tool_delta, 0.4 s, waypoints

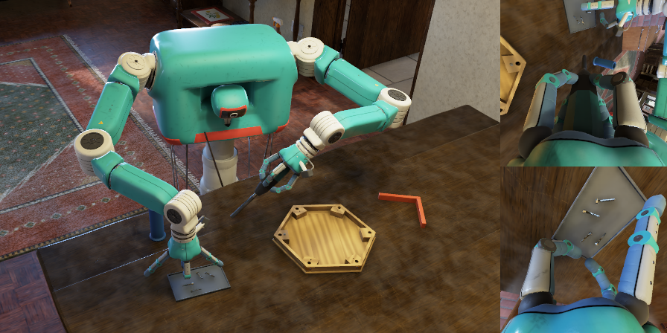R -128 1047 987, 0 100 0, 23 0 -97, 11, tips 0 -13 111, 92 0 112, 0 12 111, -96 0 109. L 84 886 1166, -67 71 -19, -35 -53 -77, 26, tips 0 20 121, 19 0 122, 0 -20 122, -20 0 122. Base. Camera 1104, 2 58 81, 100 -4 0

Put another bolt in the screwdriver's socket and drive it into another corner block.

R500501521499500504499t500500500i504500496m500500500r500500500 L496507497500500499485t500472482i460498466m500541464r541498465 B500500500
